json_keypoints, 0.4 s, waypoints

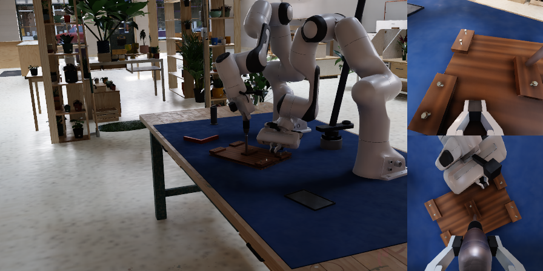R 432 -19 198, -37 0 -93, 0 100 0, 34. L 314 14 30, 65 49 -58, 60 -80 0, 0. Camera 1181 1678 610, -30 -92 -26, -95 32 -3
{"right": {"points": [477.1, -18.7, 309.1, 432.5, -45.9, 197.7, 432.5, 8.1, 197.6]}, "left": {"points": [235.8, -45.0, 99.7, 319.8, 5.7, 30.0, 307.7, 21.7, 29.9]}}

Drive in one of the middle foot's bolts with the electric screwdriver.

{"right": {"points": [476.6, -19.1, 306.2, 432.3, -29.0, 194.6, 432.3, -9.0, 194.6]}, "left": {"points": [235.7, -43.7, 96.1, 319.6, 7.0, 26.0, 307.4, 23.1, 26.0]}}
